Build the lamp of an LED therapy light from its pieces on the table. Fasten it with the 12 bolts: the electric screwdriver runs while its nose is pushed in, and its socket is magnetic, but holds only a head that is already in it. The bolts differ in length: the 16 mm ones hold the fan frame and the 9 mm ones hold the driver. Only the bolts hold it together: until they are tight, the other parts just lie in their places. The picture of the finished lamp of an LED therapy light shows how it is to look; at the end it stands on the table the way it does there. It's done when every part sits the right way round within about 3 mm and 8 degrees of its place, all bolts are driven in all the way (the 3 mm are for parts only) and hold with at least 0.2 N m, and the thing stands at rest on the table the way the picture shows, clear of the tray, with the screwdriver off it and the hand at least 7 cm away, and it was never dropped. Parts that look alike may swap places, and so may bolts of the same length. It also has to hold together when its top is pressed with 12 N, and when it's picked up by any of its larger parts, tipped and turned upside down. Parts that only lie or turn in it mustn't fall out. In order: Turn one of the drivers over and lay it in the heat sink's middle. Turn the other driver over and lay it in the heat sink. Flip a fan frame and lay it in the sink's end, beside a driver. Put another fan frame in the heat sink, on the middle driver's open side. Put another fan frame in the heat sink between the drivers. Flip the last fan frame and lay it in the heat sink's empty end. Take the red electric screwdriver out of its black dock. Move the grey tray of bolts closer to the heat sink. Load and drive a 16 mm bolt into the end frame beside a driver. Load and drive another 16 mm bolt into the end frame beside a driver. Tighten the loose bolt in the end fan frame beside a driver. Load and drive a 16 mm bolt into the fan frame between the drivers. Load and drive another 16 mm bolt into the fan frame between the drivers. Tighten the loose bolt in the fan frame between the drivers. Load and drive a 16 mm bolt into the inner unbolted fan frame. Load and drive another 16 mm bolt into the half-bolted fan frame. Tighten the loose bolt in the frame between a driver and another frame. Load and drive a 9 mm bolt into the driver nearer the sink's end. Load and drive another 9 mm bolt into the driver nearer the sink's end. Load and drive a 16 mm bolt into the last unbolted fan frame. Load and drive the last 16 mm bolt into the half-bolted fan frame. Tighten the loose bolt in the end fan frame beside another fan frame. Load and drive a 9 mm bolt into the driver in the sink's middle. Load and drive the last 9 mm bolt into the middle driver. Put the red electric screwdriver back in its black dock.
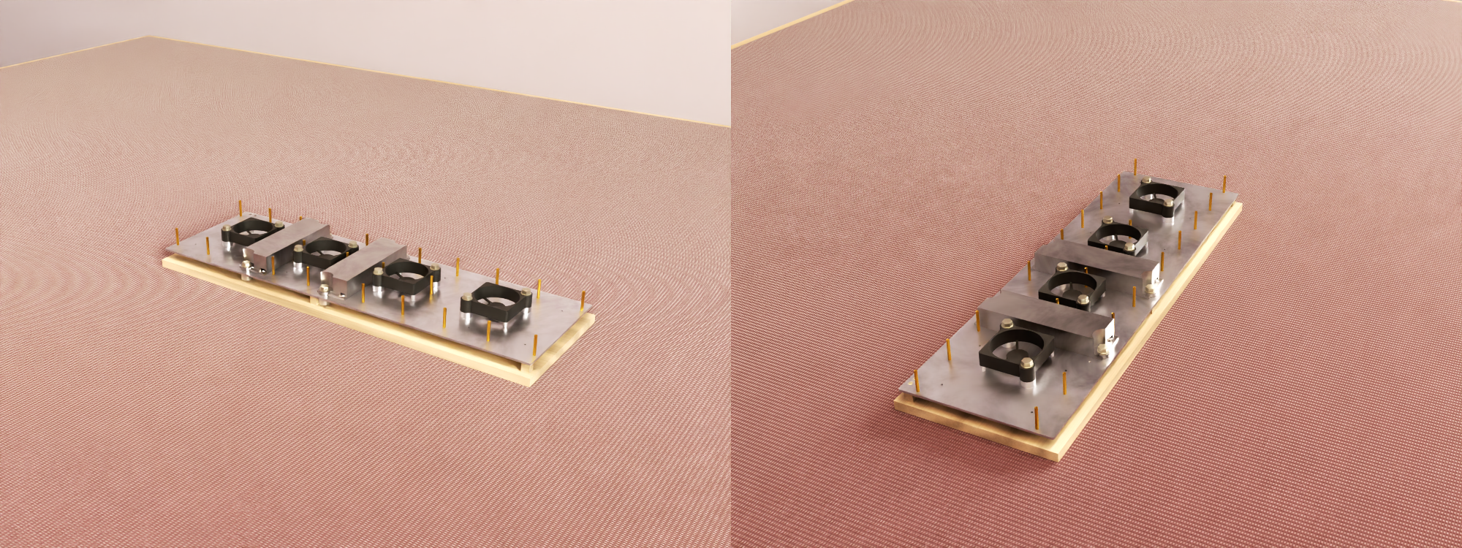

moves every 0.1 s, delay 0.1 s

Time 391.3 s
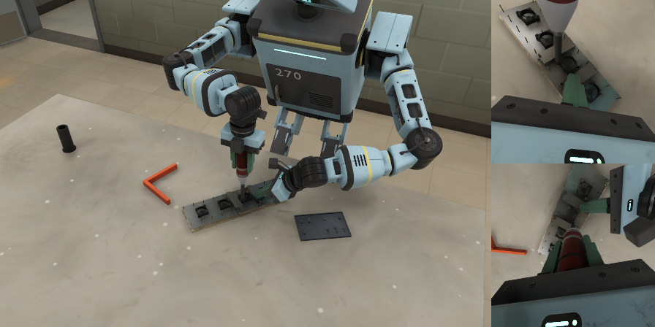C540 R496692473499600499591501459036e449646534 L507722478432567530540501591000e619677477

hold
R500506500
hold
hold
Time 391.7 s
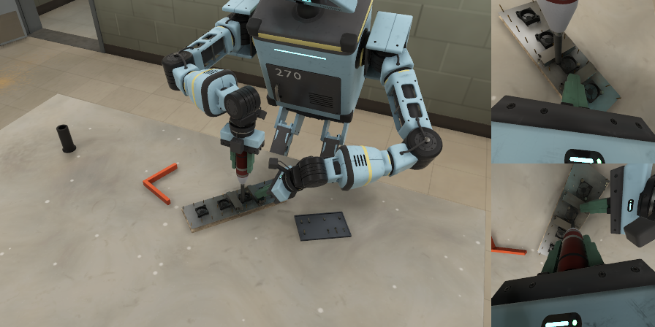C540 R496692473499600499591501459036e449646534 L507722478432567530540501591000e619677477

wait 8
R500504500
R500502501
R499500501
R499499500
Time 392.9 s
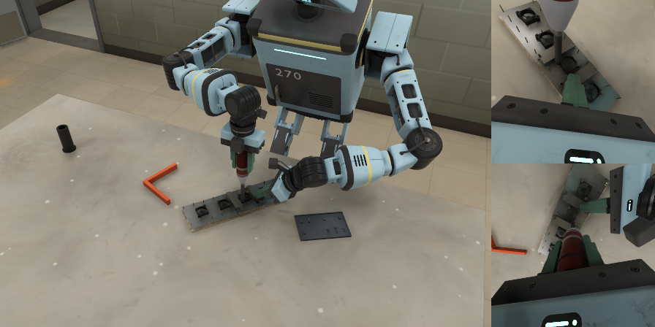C540 R496691473499600499591500459036e449645534 L507722478432567530540501591000e619677477

R499498500
R500496500
R500493500 L501504500
R500490500
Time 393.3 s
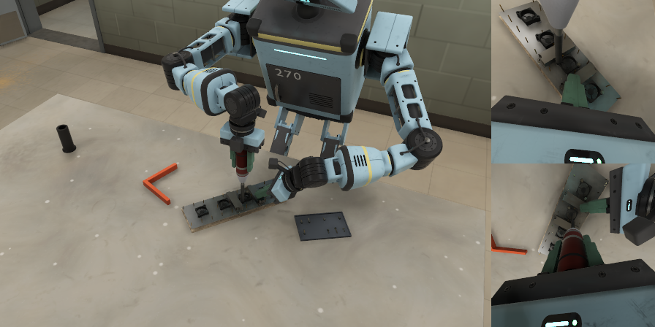C540 R496690473499600499591500459036e449645534 L507722478432567530540500591000e619677477

R500489500
R500492500
hold
R500498500 L501505501
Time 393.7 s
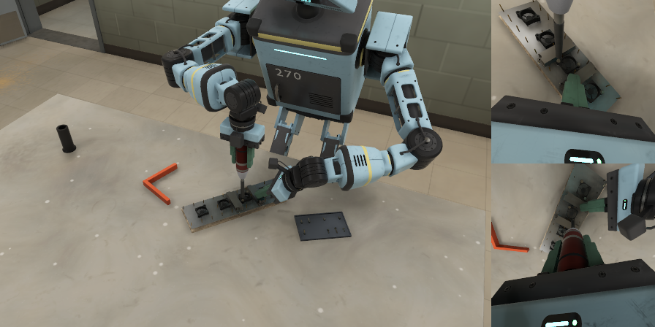C540 R496687473499600499591501459036e449643534 L507722478432567530540501591000e619677477

hold
hold
L501505500
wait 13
L501504500
hold
hold
hold
hold
hold
hold
hold
hold
hold
hold
hold
hold
L501503501
R500496500 L503494500
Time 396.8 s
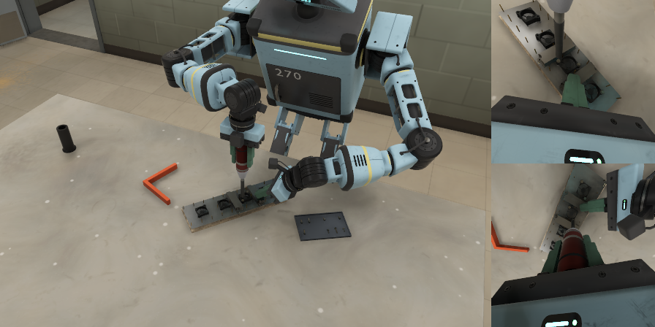C540 R496687473499600500591501459036e449643534 L507722478432567530540500591000e619677477

R500492501 L505484499501498498514
R501486502 L510483495506491492510
R503483504499500498500 L517492492512483483500
R509486510498502495500 L521498490515477479500
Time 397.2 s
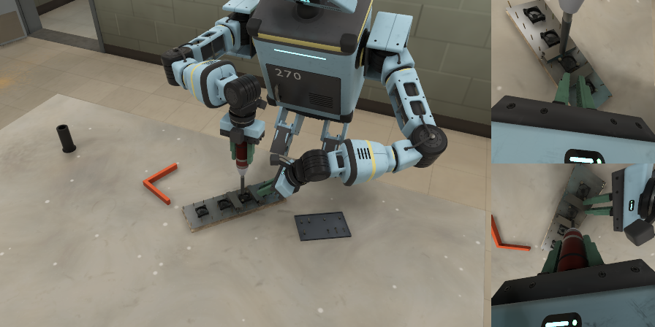C540 R497682474500600499591499459036e449641534 L511717476437573527527488595010e622672475

R515491517497503492500 L522501489515474478500
R519494521496503490500 L522502489514472478500
R520493522496504490500 L522502489512471478500
R521493522496504489500 L522502489511470479500
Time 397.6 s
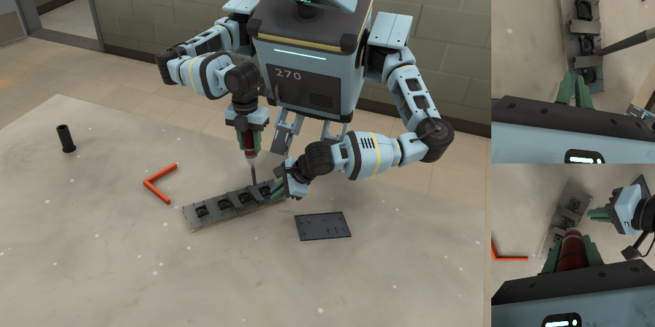C540 R504679482513599493588485455036e443644538 L521717471454586521479467592010e622665472

R521492522496503489500 L523502489509469480500
R521493522497503489500 L523501489507468481500
R521493522497504489500 L522500489506467481500e499486495
R520493521497504489500 L523501490505466482500
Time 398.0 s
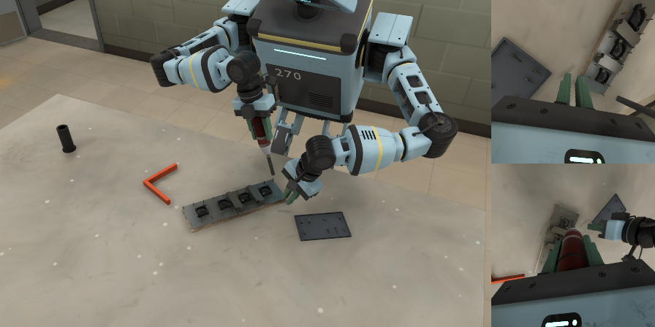C540 R514676492529595486582468452036e438648542 L531718466472595513431471566010e622660471

R518492520498503490500 L523500489503466483500
R516492517498502491500 L522500489500465484500
R514494515498502492500 L522501489499465484500
R511495513498502494500 L518506491498470487500
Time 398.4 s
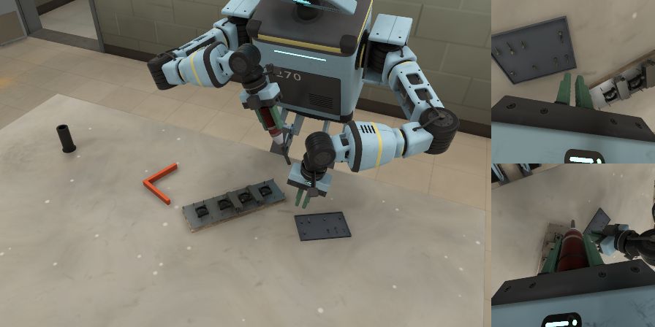C540 R521673499541589481574456450036e435652545 L541718461491600505403491521010e622656470

R509496510499502495500 L514512492497476490500
R506496507499501496500 L509514496498486494500
R504497505 L503511499500495498500
R502499503500500499500 L501507501500499499500
